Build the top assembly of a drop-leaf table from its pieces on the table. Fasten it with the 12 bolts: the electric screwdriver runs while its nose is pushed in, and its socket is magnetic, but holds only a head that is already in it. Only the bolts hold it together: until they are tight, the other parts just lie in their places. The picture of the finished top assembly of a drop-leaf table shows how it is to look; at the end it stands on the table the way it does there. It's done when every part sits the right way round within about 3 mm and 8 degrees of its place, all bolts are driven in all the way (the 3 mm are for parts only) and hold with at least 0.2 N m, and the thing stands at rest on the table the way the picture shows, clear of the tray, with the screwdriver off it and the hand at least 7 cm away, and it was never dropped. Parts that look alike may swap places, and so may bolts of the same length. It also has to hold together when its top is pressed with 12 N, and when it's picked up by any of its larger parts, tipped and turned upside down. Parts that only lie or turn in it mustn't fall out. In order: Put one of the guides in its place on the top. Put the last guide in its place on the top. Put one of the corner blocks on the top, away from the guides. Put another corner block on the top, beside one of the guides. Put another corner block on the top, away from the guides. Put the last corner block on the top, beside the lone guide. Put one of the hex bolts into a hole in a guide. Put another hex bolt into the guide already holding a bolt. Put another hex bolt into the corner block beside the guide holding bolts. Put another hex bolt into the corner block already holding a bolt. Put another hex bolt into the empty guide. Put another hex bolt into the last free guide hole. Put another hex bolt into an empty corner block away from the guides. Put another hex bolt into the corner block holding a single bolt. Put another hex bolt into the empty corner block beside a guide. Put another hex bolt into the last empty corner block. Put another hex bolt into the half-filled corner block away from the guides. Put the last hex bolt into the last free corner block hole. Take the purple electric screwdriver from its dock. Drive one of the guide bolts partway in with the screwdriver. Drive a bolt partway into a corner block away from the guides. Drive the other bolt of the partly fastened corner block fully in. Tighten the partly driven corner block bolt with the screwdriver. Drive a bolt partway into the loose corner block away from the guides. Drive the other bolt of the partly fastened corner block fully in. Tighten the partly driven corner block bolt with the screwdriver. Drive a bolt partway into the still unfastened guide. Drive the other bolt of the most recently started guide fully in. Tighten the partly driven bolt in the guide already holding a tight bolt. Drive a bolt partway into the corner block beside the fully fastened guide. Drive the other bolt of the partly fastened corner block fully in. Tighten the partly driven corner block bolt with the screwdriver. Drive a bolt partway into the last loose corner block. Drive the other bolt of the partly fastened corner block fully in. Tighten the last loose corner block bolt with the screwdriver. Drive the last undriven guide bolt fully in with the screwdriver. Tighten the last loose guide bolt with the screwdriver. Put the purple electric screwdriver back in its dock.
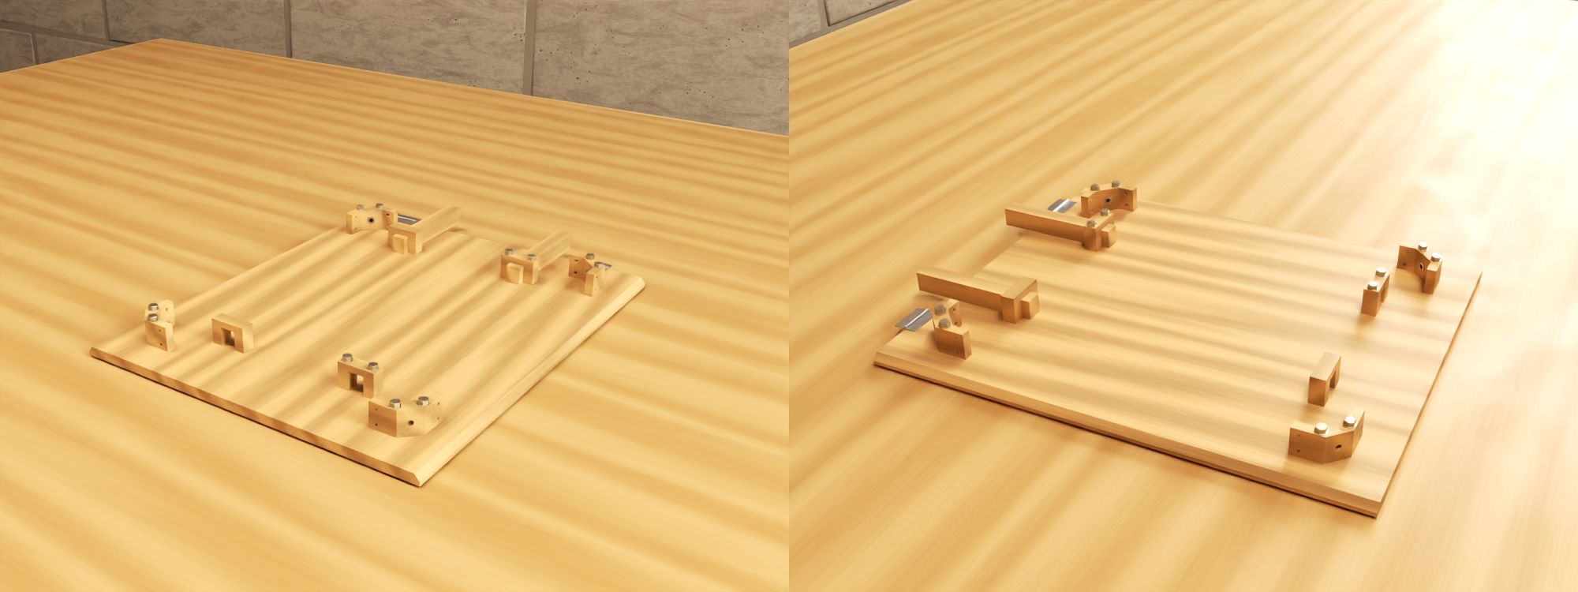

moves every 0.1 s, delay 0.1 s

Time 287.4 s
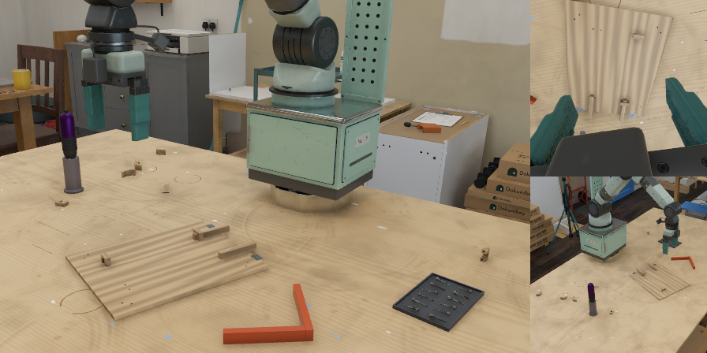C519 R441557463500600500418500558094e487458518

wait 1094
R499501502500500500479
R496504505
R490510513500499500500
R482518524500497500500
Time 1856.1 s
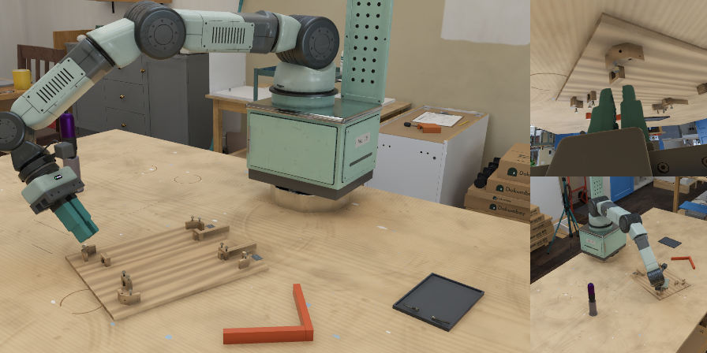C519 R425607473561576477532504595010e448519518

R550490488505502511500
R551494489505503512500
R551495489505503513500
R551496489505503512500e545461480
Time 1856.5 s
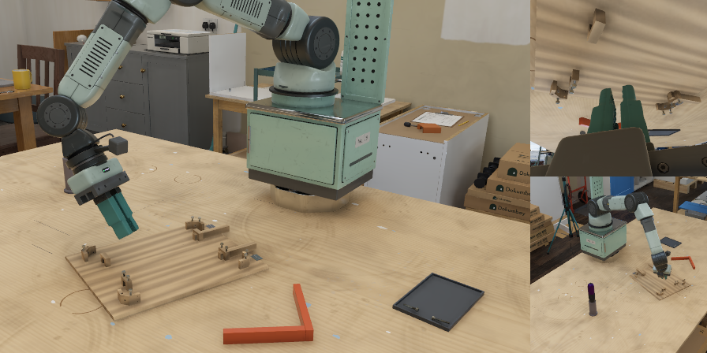C519 R445604467546586480535504594010e460494510

R550496489505503512500
R550497489506503512500
R550497488506503512500
R550497488506503512500
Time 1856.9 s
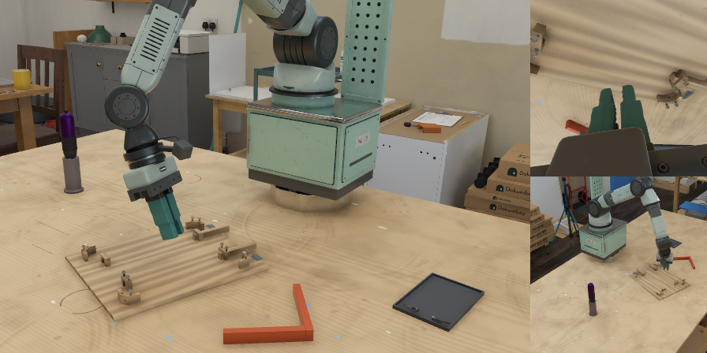C519 R465602463530594485538503592010e479480502

R550498488505503512500
R551499488506503512500
R549499488506503511500
R550498487506502511500
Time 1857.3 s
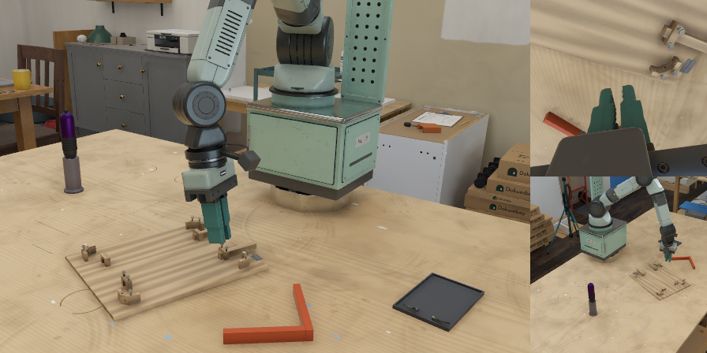C519 R486602457513599492542502591010e502474495

R551498487506503512500
R550499487506503512500
R551499487506503512500
R549500487506503511500
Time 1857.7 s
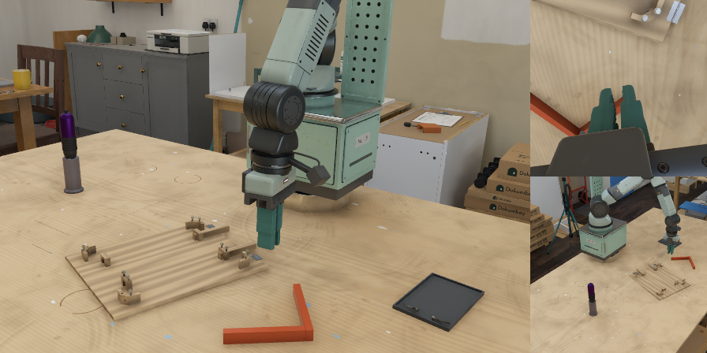C519 R506601452496600500545502589010e532475490

R550501487506502511500
R550501488507502511500
R550502487507503511500
R550503486507503512500
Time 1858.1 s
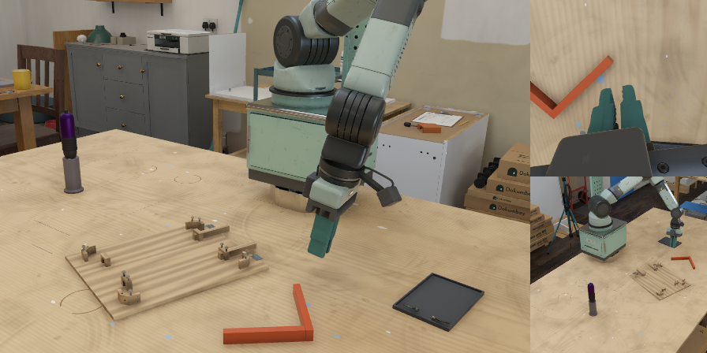C519 R526601447481598510548501588010e561484492

R551506487507503512500
R549507488506503511500
R549511488506503511500
R546514487507502510500
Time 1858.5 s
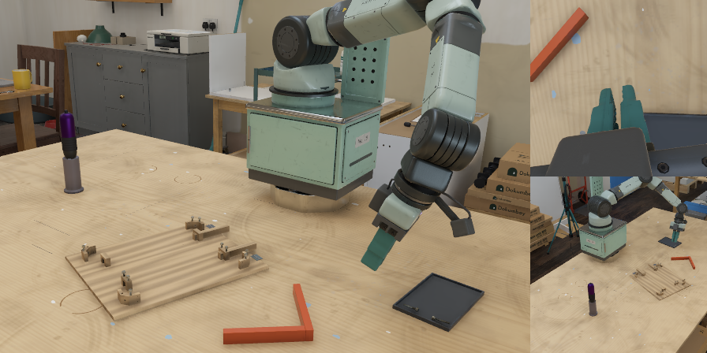C519 R547603441466592520552501586010e578500495

R538518490507502509500
R526520494505502507500
R514517497503501504500
R506512499
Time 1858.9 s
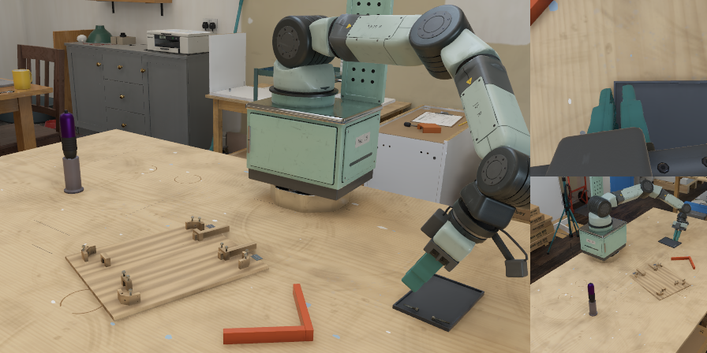C519 R561610437456585528554500584010e581520493

R501506499500500500500
hold
hold
hold
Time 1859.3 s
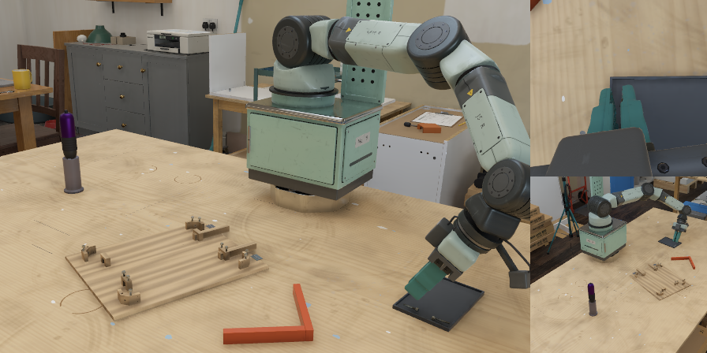C519 R562612437455585529554500584010e580525492

hold
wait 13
R500502499502500503500
R500504499504500507500
R500508500506500510500
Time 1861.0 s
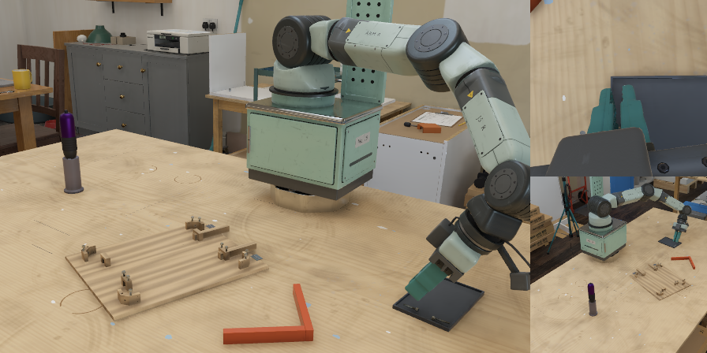C519 R562613437453583530554500584010e580526492

R501509500507500511500
R500509501505501508500
R499508501
R499505500
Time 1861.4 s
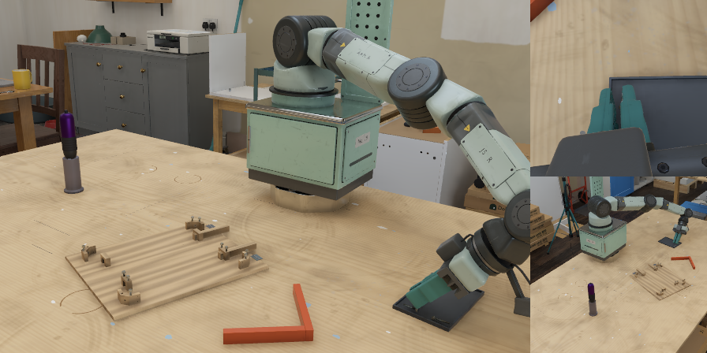C519 R562616437443574536554501584010e572542488

hold
R500501500
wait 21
R500501500
hold
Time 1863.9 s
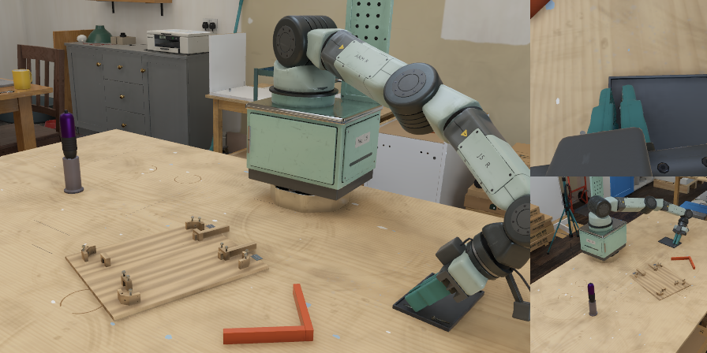C519 R562617437444574536555500584010e570545488

R500501500
R500501500
hold
R500501500
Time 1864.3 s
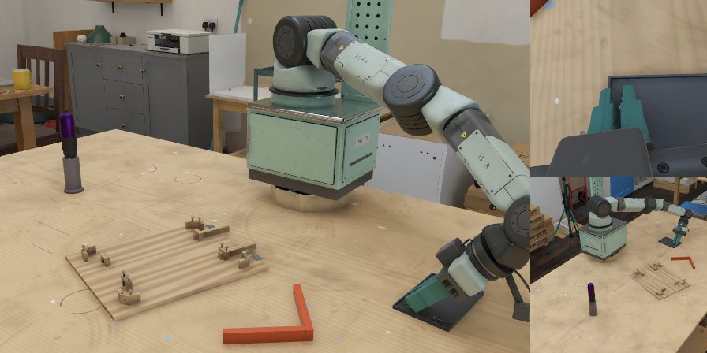C519 R562618437444574536555500584010e570545488

R500502500
R500502501
R501501502
R502501503
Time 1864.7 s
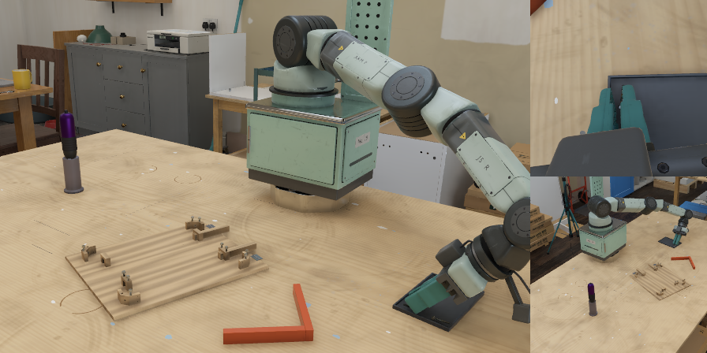C519 R562618437444574536555501584010e570546487

R502501503
R503501503
R503501504
R503501503
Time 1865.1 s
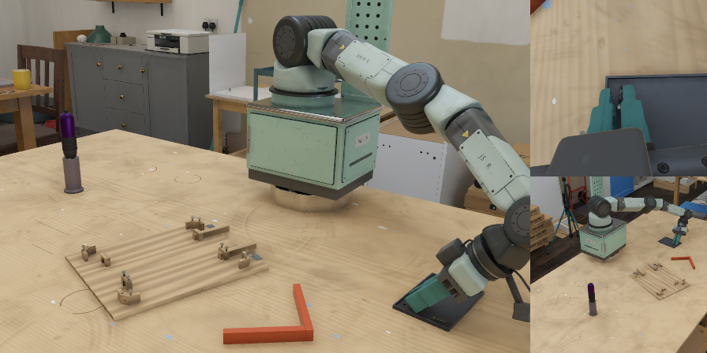C519 R563618438443574536555501584010e571544488

R502500502
hold
R501501501
hold
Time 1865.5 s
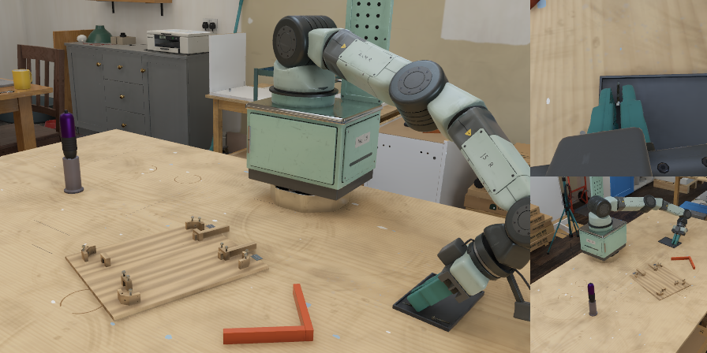C519 R564618439444574536555500584010e573543489

R500501500
R500501500
hold
R500501500
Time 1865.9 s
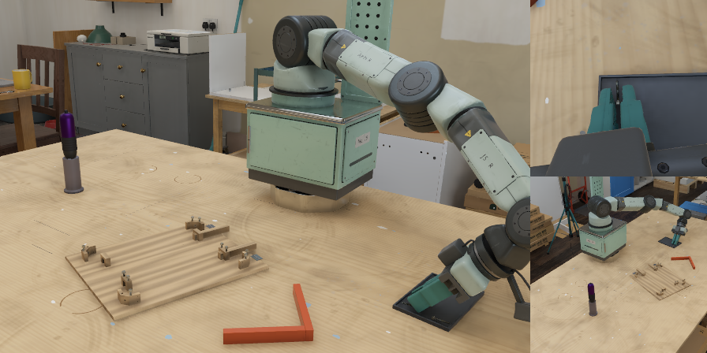C519 R564619439444574536555500584010e572544489

hold
hold
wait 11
Re494493495
hold
